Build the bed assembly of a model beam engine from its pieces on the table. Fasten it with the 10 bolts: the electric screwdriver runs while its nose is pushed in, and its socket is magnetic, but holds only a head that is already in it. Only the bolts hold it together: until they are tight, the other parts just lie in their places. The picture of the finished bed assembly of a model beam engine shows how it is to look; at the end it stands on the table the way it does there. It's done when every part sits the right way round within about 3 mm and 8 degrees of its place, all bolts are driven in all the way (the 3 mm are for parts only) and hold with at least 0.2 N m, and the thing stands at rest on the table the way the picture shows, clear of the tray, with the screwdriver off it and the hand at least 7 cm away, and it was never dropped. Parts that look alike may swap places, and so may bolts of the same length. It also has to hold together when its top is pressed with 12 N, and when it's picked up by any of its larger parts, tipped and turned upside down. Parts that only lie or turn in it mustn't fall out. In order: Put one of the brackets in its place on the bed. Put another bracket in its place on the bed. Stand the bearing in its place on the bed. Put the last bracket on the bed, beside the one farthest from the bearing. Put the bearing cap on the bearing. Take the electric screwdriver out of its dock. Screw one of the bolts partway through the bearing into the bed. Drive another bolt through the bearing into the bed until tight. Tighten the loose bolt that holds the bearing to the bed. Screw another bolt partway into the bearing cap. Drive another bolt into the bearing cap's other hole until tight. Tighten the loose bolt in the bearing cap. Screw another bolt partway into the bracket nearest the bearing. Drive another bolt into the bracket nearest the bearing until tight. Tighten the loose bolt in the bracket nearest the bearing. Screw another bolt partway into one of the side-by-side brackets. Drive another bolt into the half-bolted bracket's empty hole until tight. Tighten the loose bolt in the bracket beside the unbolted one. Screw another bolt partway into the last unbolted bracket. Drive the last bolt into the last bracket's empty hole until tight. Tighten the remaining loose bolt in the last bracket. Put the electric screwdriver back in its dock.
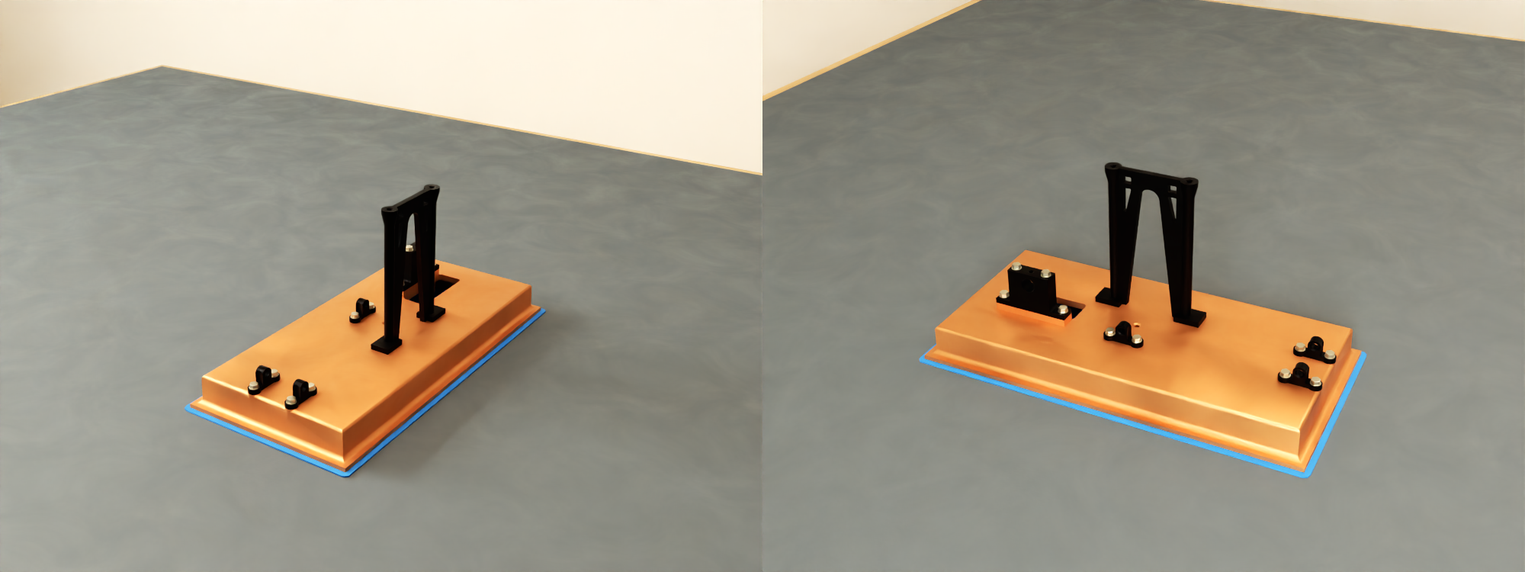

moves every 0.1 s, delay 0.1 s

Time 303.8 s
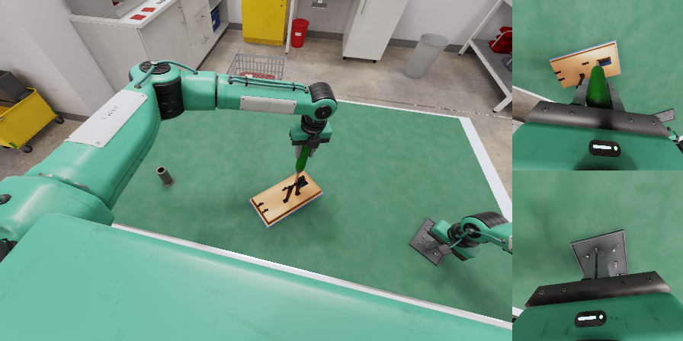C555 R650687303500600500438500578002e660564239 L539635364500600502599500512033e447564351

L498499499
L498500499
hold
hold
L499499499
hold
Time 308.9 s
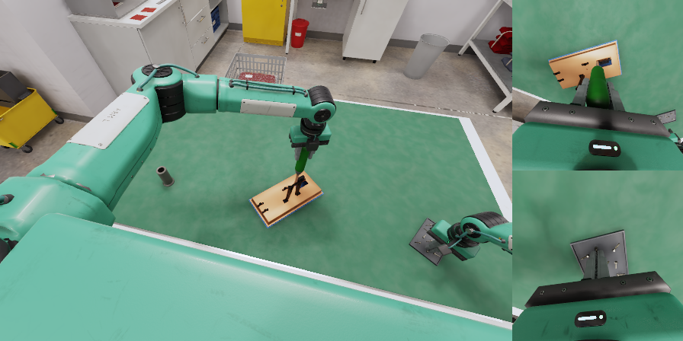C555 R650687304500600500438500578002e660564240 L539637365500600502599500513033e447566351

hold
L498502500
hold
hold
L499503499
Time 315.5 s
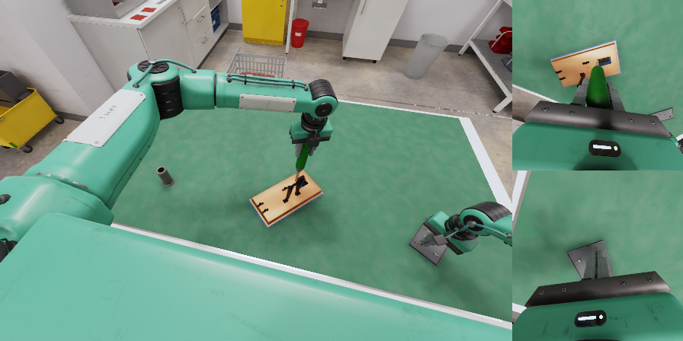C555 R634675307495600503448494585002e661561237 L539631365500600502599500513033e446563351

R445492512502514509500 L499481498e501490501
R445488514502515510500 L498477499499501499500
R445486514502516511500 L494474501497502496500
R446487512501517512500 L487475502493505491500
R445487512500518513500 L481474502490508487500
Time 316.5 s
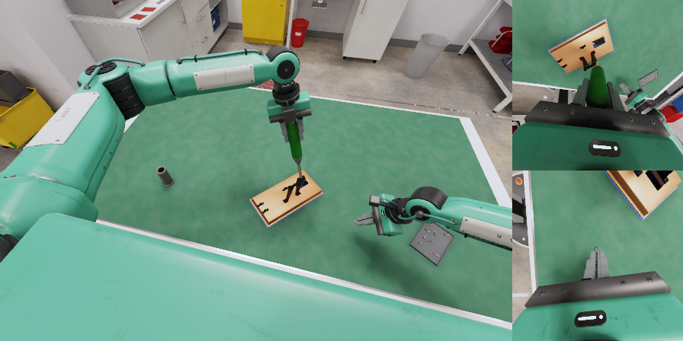C555 R578664320461590517509486599002e656568254 L526614362533592479594466498033e415568347

R446485511497516513500 L474500479498507479500
R447485513497515512500e488515525 L475501475499507480500
R450486513497514511500 L478502474500506483500
R455485513497511509500 L484502475502504486500
R464484512498508507500 L489502477502503489500e476508483
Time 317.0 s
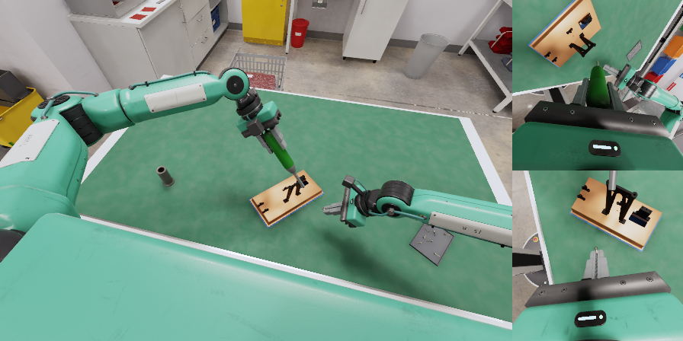C555 R552656327448582524538497593002e651575266 L514615351559576472576437488033e393579335

R477484509 L493502481502502493500
R487487505 L496502487501501496500
R495493502 L499500493
R499497500 L500499497
R501498499
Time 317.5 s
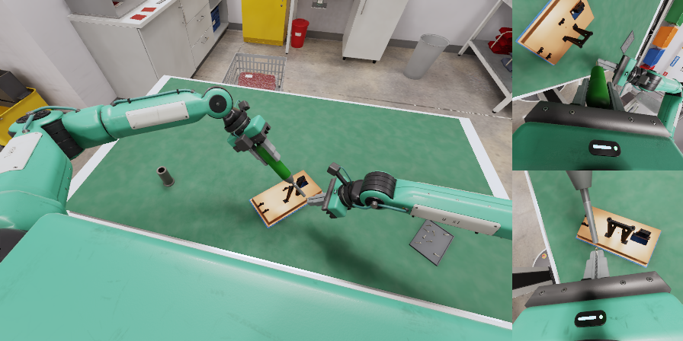C555 R543651330445580525542500591002e648577270 L512616344565571472570430484033e388580332

L500498499500500499500
hold
hold
hold
hold
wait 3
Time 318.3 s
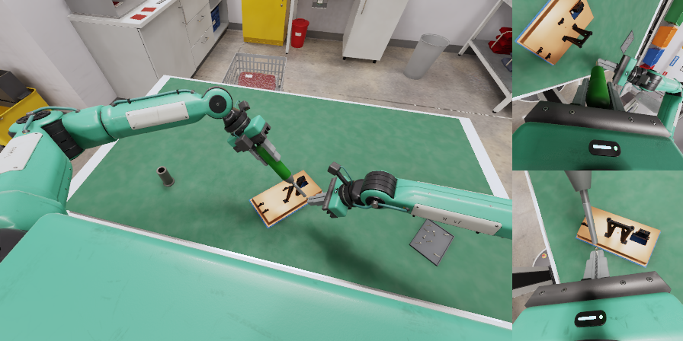C555 R543651330445580525542500591002e648577270 L512616344565571472570430484033e387581331

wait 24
R499499499
R498497500
R497496500
R497495500
R497496500
R498497500
R498498500
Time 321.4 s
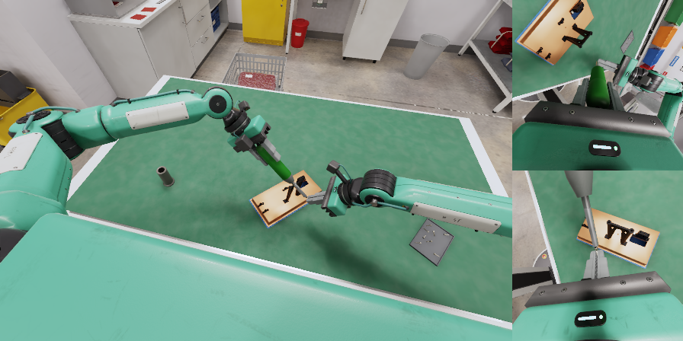C555 R542649331445580525542500591002e647576271 L512616344565571472570430484033e387581331

hold
R498498499
hold
hold
hold
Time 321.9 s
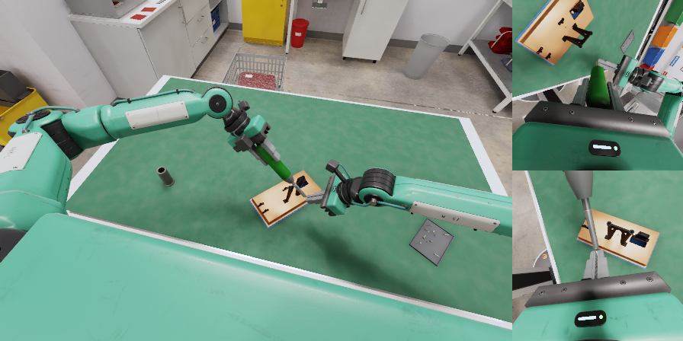C555 R542649331446580525542500591002e647576271 L512616344565571472570430484033e387580331

R498499500
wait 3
R498498499
hold
R497497500
R496496500
R496495500
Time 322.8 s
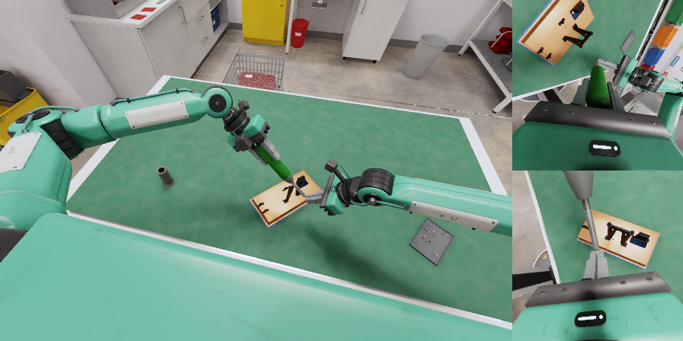C555 R541649331446580525542500591002e647577272 L511616345565571472570430484033e387580331

R496495500e498497505
hold
R498496500
hold
hold
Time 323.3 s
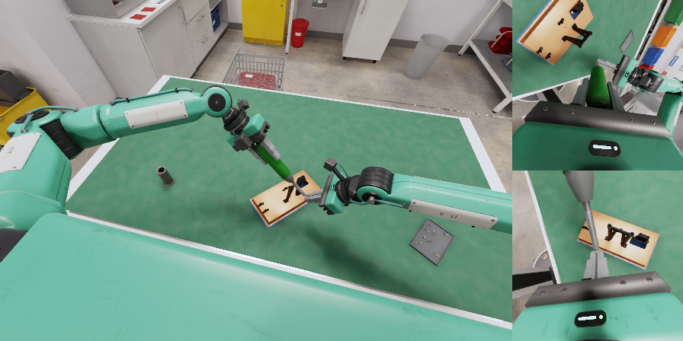C555 R541648332446580525542500591001e647575273 L512616345565571472569430484033e387580331

R499498500
R499499499
R500500498
R500500497
R500500497
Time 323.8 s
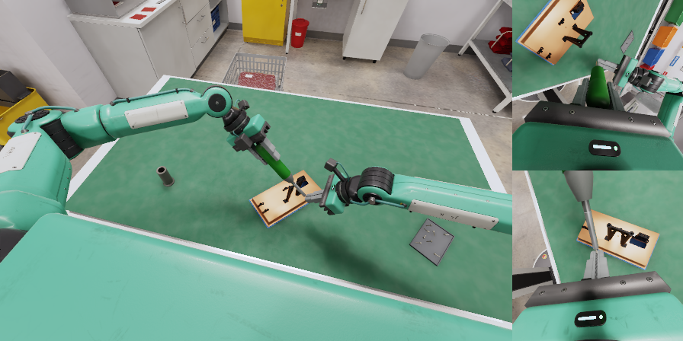C555 R541649331446580525542500591002e647576272 L512616345565571472570430484033e387580331

hold
hold
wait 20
R500500499
R501501498
R503503497
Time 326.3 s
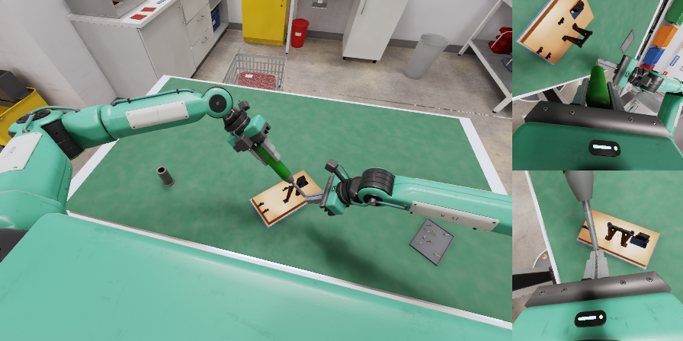C555 R541649331445580525542500591002e647576272 L512616344565571472570430484033e387580331

R504504496
R504504497
R503502498
R502501498
hold
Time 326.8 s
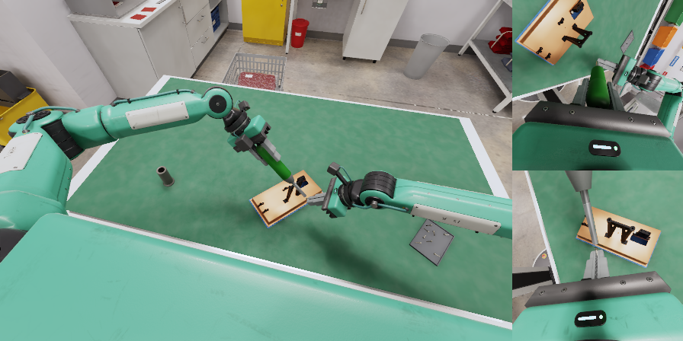C555 R543651330445580525542500591002e648576270 L512616344565571472570430484033e387581331

R500501499
hold
hold
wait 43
R499497499
R498495500
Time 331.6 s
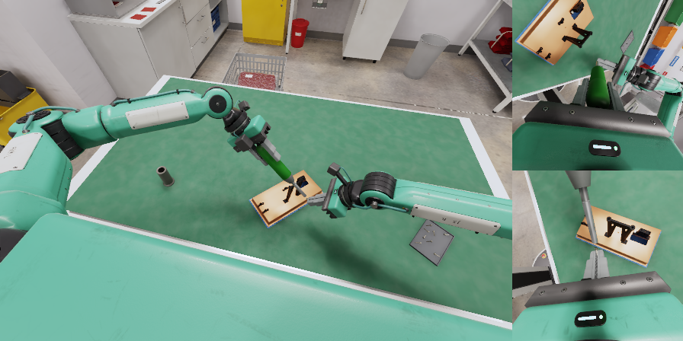C555 R543651330445580525542500591002e648577270 L512616344565571472570430484033e387581331

R497493501
R497492501
R497493501
R497496500
R498497500
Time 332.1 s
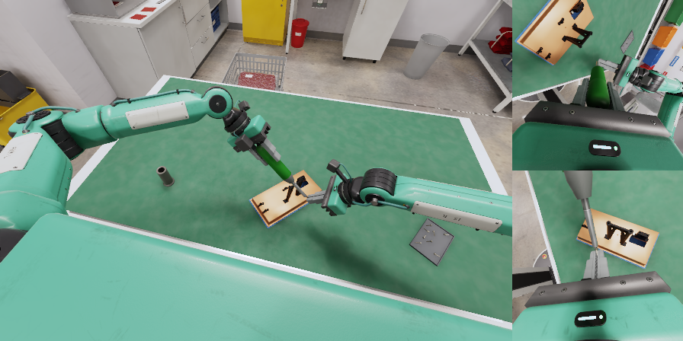C555 R542648331446580525542500591002e647576271 L512616344565571472570430484033e387580331

hold
R498498500
R497498500
R497499499
R497499499
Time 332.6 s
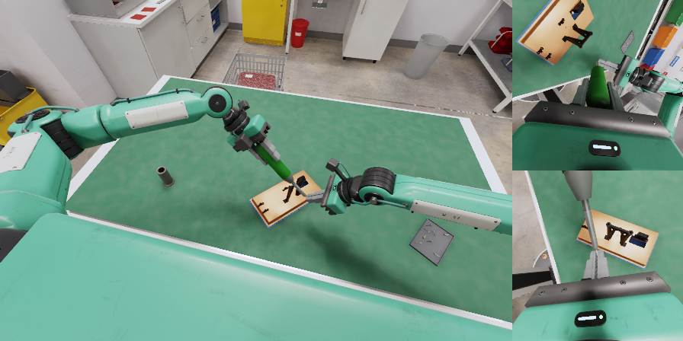C555 R541648331446580525542500591002e647576272 L512616345565571473570430484033e387580331

R497499499
R497498500
R497498500
hold
hold
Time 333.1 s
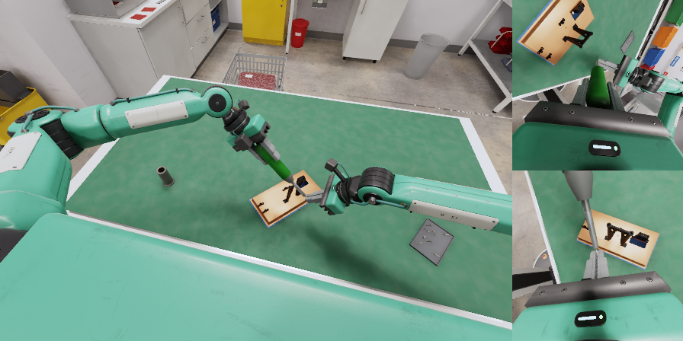C555 R541649332446580525542500591002e647576272 L512616345565571473570430484033e387580331

R497497500
R497496500
R497495500
R496495500
R496494500
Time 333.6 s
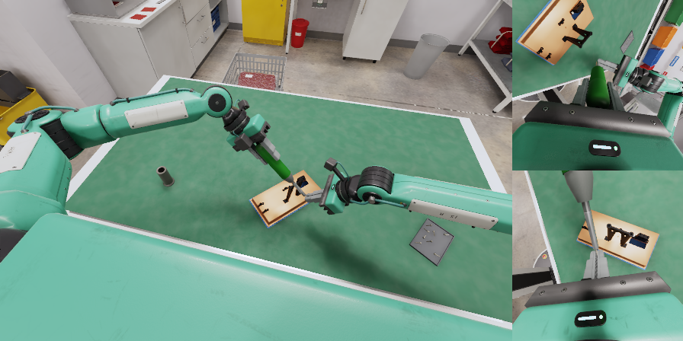C555 R541648332446580525542500591002e647576273 L511616345565571472570430484033e387580331

hold
R497494500
hold
R498496500
R499498499
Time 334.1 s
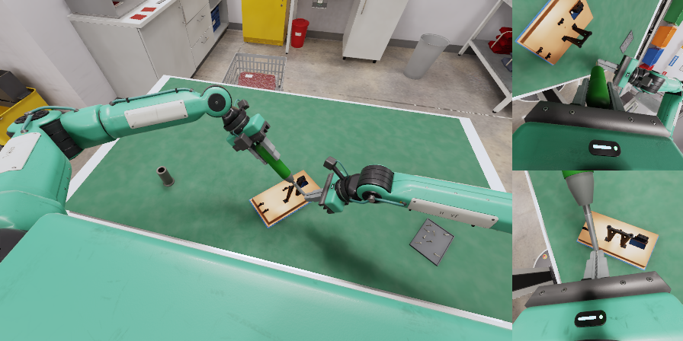C555 R540647332446580525542500591002e647576273 L512616345565571472569430484033e387580331

R499500498
R500501498
R500501498
R500501498
hold
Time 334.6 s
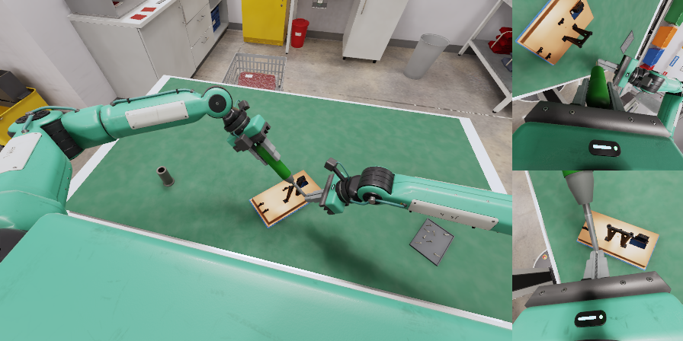C555 R541648332445580525542500591002e647576272 L512616344565571472570430484033e387580331

R500500499
hold
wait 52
R499500499500500500514
R499500499500500500513e499497504
hold
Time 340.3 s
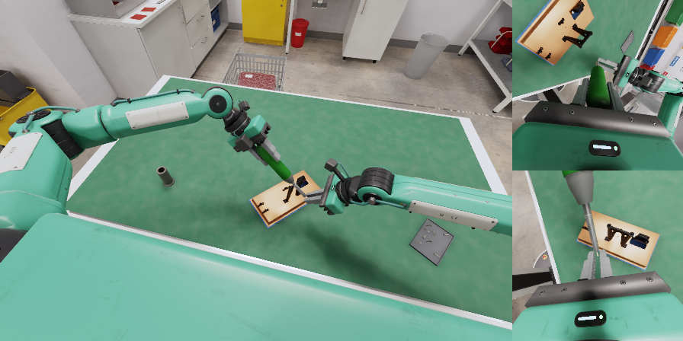C555 R541649332445580525542500591015e647576272 L512616344565571472570430484033e387580332

hold
R500499498
R506494496 L497494502500500500500
R515487493 L494487507500500501500
R528488490499503499500 L502484517500499505500
